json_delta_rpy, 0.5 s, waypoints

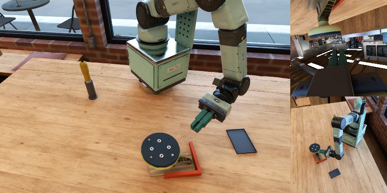R 159 438 178, 96 14 -25, -15 99 -2, 6. Camera 496 680 667, -39 -63 -67, -83 55 -4

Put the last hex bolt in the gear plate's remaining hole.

{"arm": {"position": {"x": 49.7, "y": -31.9, "z": -11.0}, "rotation": {"roll": 1.6, "pitch": -12.4, "yaw": -17.5}}}
